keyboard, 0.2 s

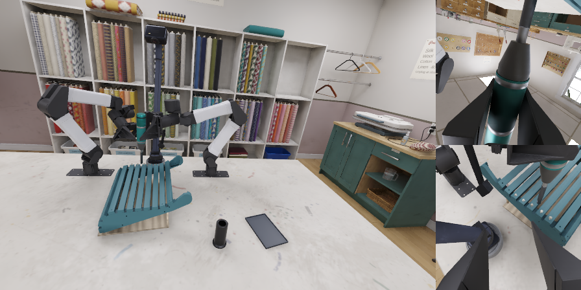R -351 360 907, 69 62 -39, -42 -10 -90, 62. L -303 317 790, -66 8 -75, 75 4 -66, 37. Camera 556, 4 37 93, 99 -11 0

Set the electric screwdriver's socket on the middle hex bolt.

L> a2 f1 w8 k1 e1 l1 x10
